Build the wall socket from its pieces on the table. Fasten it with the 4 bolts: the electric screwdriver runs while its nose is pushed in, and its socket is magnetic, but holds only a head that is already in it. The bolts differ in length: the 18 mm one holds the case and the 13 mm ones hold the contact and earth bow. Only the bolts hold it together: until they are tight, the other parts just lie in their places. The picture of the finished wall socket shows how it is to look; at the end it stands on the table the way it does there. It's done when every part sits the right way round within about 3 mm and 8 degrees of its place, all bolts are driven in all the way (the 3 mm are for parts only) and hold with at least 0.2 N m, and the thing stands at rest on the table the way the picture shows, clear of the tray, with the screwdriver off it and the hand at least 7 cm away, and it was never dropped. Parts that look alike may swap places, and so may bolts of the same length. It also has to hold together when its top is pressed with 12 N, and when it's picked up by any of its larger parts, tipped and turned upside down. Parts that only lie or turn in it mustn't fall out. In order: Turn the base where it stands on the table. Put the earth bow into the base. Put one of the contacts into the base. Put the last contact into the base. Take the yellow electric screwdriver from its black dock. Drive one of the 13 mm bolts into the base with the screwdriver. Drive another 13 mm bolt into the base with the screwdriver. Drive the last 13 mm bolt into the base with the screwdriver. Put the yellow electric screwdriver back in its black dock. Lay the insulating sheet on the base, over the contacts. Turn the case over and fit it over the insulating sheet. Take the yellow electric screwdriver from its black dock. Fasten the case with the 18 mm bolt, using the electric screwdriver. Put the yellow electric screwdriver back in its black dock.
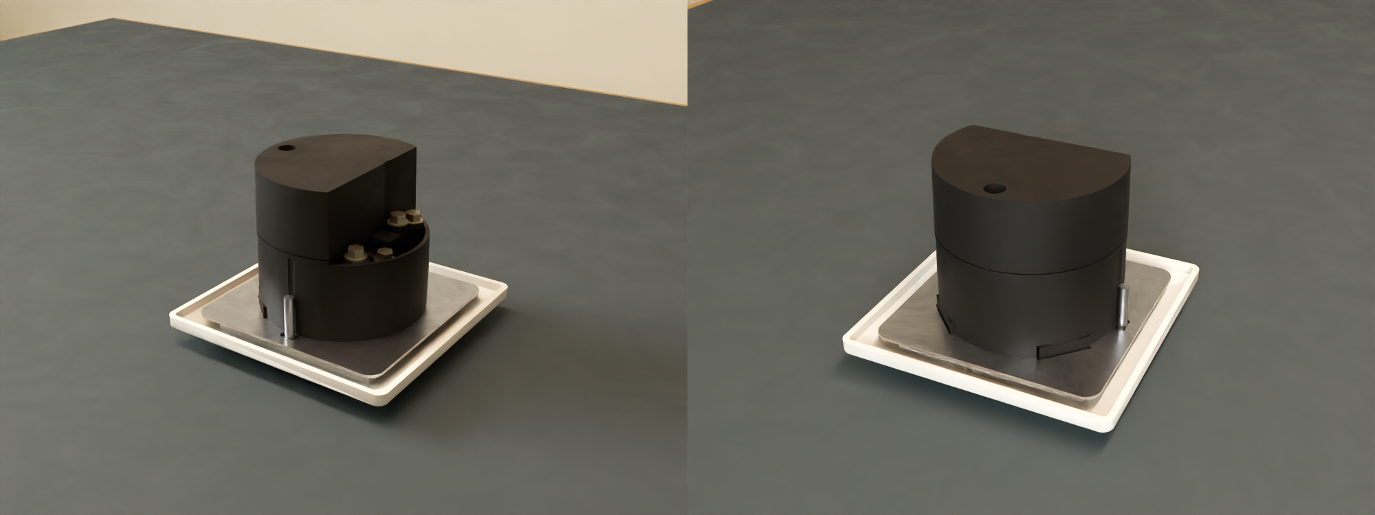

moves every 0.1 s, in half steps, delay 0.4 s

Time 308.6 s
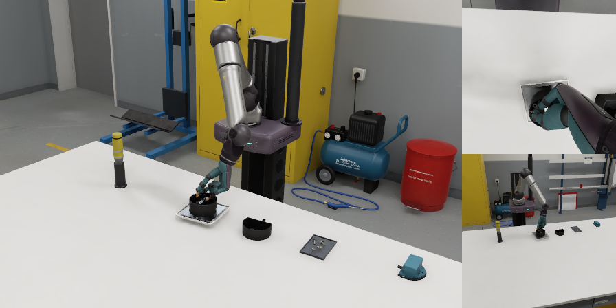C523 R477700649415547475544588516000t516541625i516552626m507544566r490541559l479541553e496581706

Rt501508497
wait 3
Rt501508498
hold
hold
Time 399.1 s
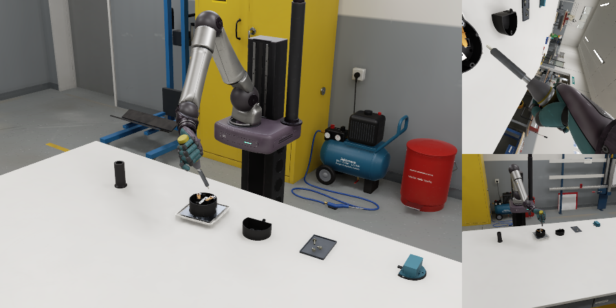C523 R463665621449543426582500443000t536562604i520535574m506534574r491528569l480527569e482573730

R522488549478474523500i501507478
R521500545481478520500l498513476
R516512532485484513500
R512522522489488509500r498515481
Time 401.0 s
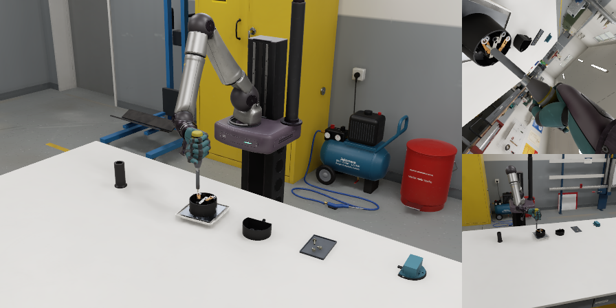C523 R470664636470506405594515471000t536562604i520535574m505534574r491528569l480527569e475576733

hold
hold
Rr499515482
hold
Ri500507478
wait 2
Rr498515482
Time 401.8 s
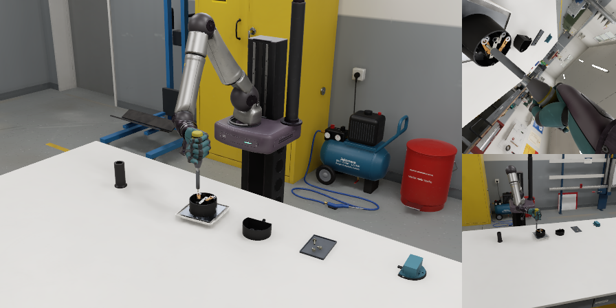C523 R470664636470507405594516471000t535562604i519535574m505534574r492528569l480527569e475576733

hold
hold
Ri501507478
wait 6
Rr497515482
hold
hold
Ri502507478
hold
hold
Rr498515482
hold
Rl497513478
hold
hold
Ri501507478
Rl498513478
hold
hold
hold
Rr499515482
hold
hold
hold
hold
Rl498513477
hold
Rr498515483
hold
Rm500509476
hold
hold
hold
hold
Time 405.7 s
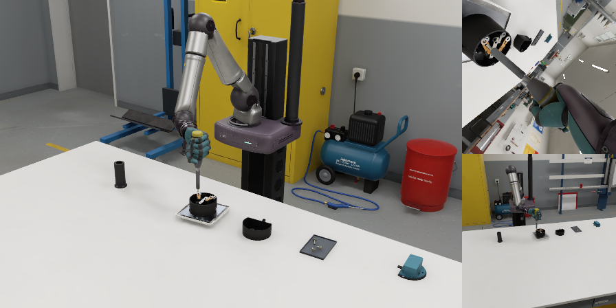C523 R470664636470507405594516471000t536562604i520535574m505534574r492528570l480527569e475576733

Rr497514482l497513478
hold
hold
hold
hold
Rr498514482
Rl498513477
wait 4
Rr499514482
hold
Rt498511493
hold
hold
hold
Rr498514481
Rl497513477
hold
hold
hold
Ri500507478
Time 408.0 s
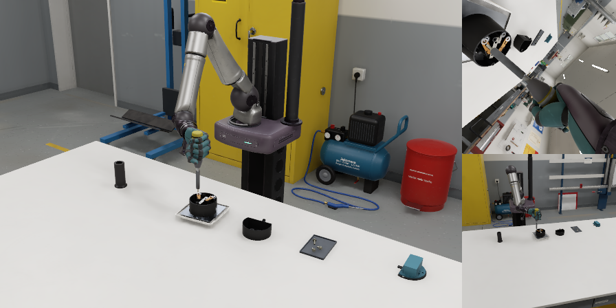C523 R470664636470507405594516471000t535562604i520535574m505534574r491528569l480527569e475576733

hold
hold
Ri501507478l498513477
R500498503
R502502504
R502504507
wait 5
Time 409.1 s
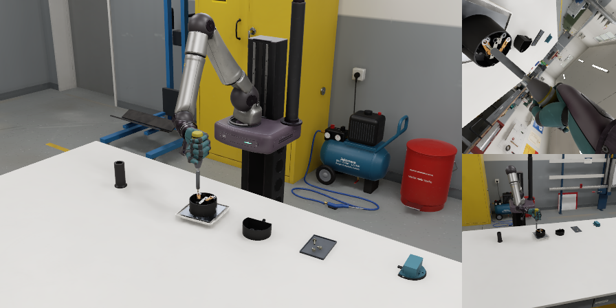C523 R470665636470507405594516471000t535562603i519535574m505534574r491528569l480527569e475576733

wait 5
Ri502507478r498514482
hold
hold
hold
hold
Ri501507478
hold
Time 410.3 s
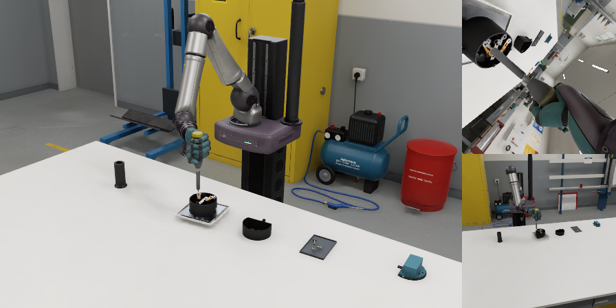C523 R470665637470507405594516471000t536562603i520535574m505534574r491528569l480528569e475576733

hold
hold
hold
Rl497513477
hold
hold
hold
hold
hold
Rl498513477
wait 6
